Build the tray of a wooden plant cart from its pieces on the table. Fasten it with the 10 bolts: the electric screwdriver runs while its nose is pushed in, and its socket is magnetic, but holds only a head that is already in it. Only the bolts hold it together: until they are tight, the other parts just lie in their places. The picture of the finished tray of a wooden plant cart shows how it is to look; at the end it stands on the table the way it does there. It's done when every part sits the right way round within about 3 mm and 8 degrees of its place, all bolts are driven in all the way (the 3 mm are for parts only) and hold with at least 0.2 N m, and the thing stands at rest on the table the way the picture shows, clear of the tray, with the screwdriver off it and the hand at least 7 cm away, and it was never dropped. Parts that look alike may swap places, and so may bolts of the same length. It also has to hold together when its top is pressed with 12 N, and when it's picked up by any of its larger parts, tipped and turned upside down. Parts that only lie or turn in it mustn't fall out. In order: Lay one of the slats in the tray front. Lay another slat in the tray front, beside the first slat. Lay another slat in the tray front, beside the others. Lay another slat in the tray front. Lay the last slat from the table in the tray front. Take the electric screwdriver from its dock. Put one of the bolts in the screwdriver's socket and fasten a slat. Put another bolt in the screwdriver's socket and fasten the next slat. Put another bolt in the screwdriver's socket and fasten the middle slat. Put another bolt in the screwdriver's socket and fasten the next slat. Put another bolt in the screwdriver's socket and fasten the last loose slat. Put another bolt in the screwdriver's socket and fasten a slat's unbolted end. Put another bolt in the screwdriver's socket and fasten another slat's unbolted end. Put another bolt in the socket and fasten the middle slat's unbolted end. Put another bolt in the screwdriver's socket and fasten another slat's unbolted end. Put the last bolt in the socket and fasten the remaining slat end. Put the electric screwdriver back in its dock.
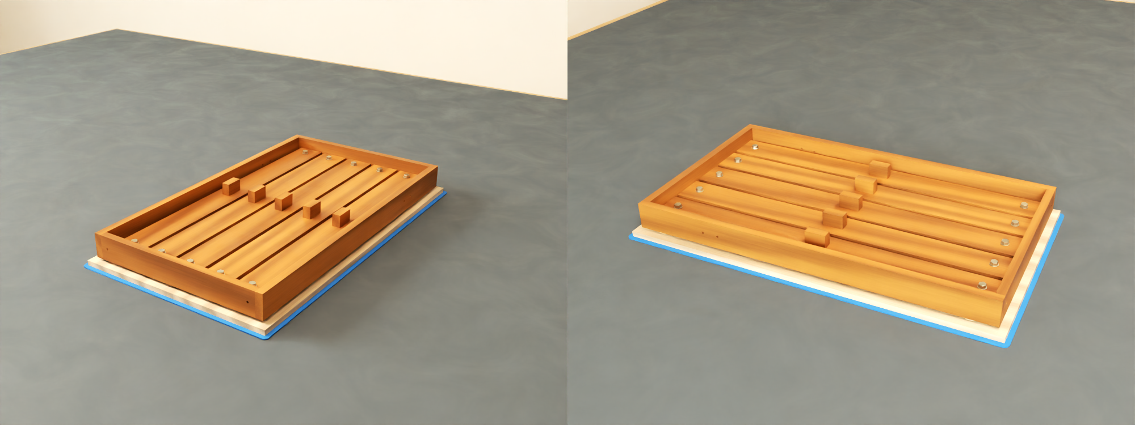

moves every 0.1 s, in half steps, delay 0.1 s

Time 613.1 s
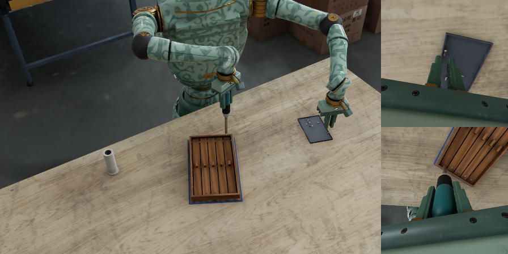C544 R515792583501600500430501429031e443728594 L619834591498600500401498483012e624759661

hold
hold
hold
hold
hold
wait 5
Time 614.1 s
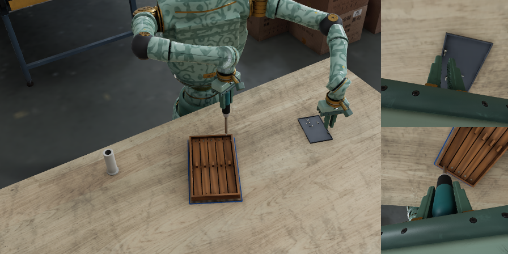C544 R515792583501600500430501429031e443728594 L619834591498600500401498483012e624759661

hold
hold
hold
hold
hold
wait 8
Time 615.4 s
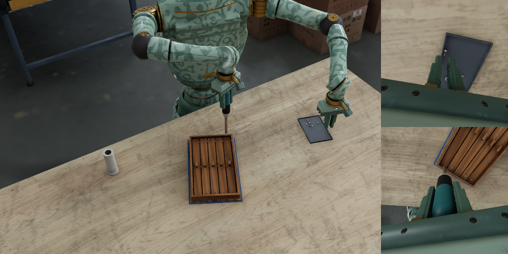C544 R515792583501600500430501429031e443728594 L619834591498600500401498483012e624759661

hold
R500504500 L500502500
R503516499 L500508496501502498500
R503522497 L501516494
R501518498 L500522489500502500500
R497512501 L500522491
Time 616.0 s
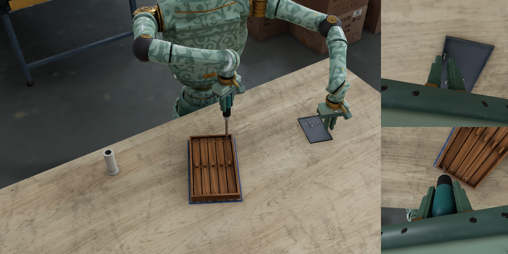C544 R515796582501600500430501429031e444730594 L619837590499600500401499484012e623760660

R497508501 L500518496498502499500
R500504500 L501510498
L502506501
L499504502
hold
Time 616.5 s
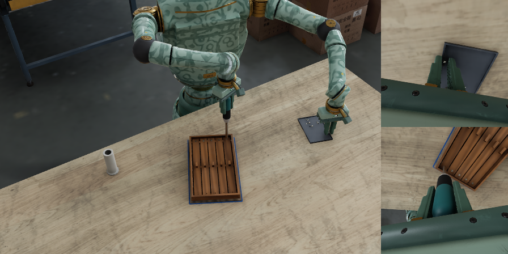C544 R515798582501600500430501429031e444732593 L619841588499600500401499486012e622763658

hold
L499500502500500500497
L499500502500500500504
L499500502500500500504
hold
L500500500500500500504
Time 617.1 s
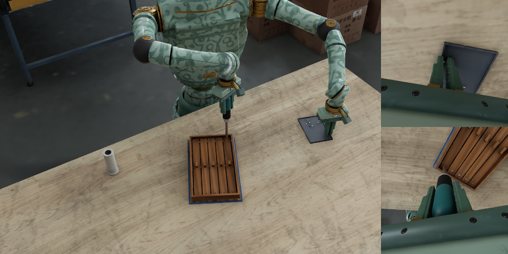C544 R515798582501600500430501429031e444732593 L619841588499600500401499486006e622763658

Le502494496
hold
L501496503
L499490502
L491490500500500500504
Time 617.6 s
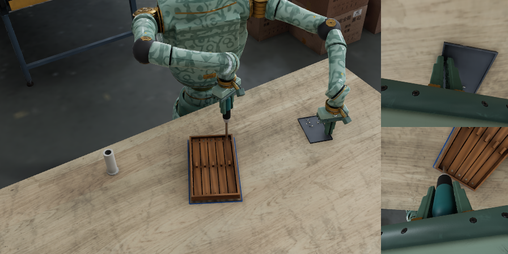C544 R515798582501600500430501429031e444732593 L619841588499600500401499486004e622762658

R499498502 L485490495500500500490
L500498500
hold
hold
hold
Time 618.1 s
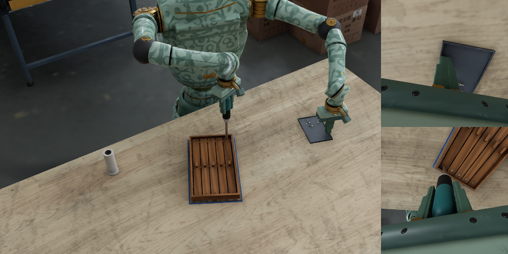C544 R515798582501600500430501429031e444732593 L619840588499600500401499486000e622761658

hold
hold
hold
L499500502
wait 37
R500496500
hold
hold
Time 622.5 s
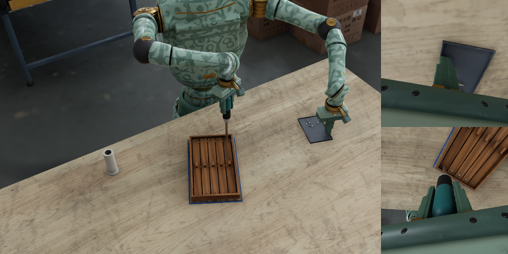C544 R515798582501600500430501429031e444732593 L619840588499600500401499486000e622761658

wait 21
R497500501 L499496502
R499506502 L499492502
R499510502 L499486502
R499510502 L499482506
R499508502 L500480509
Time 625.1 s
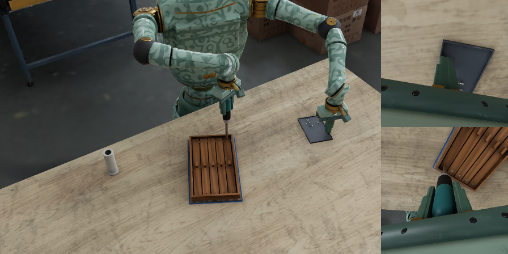C544 R515799582501600500430501429031e444733593 L619839589499600500401499486000e623761658

R500508500 L501482512500500500514
L501486512500500500512
R500506500 L501490512
hold
L501496503
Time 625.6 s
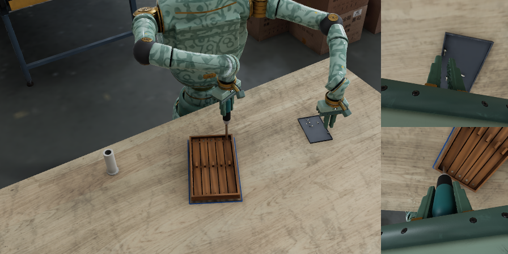C544 R515800582501600500430501429031e444734593 L619834592499600499401499486012e625759662

hold
hold
hold
hold
hold
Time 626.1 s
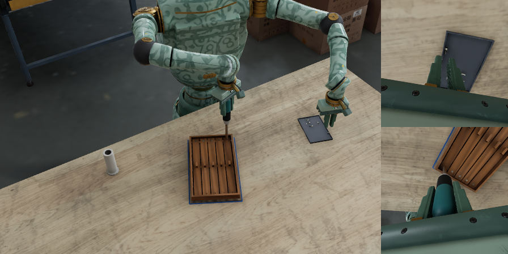C544 R515800582500600500430501429031e444734593 L619834592499600499401499486012e625758662

R500506500
hold
hold
hold
R500506500
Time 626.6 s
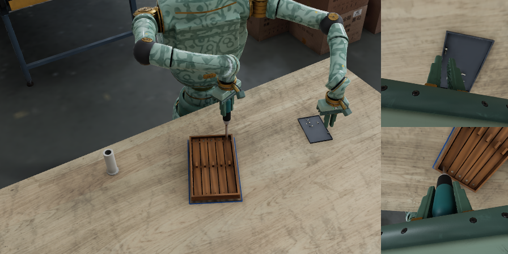C544 R515800582500600500430501429031e444734593 L619834592499600500401499486012e625758662

hold
R499506502
hold
hold
hold
